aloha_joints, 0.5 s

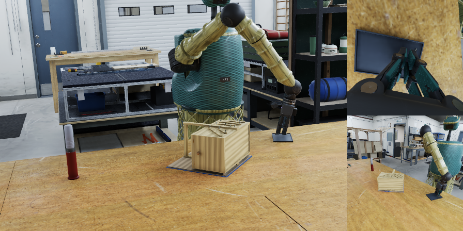R joints 121 -13 45 105 -51 -49 25, 519 181 32, -11 -19 -97, -86 51 -1, 6. Torso joints 603. Base. Camera 2424 -895 626, -94 25 -22, 26 96 -5
[2.115, -0.224, 0.788, 1.841, -0.897, -0.852, 0.434, 0.06, 0.603, 0.000, 0.000, 0.000]

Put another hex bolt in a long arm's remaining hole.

[2.172, -0.095, 0.767, 1.905, -0.868, -0.758, 0.506, 0.04, 0.602, 0.000, 0.000, 0.000]
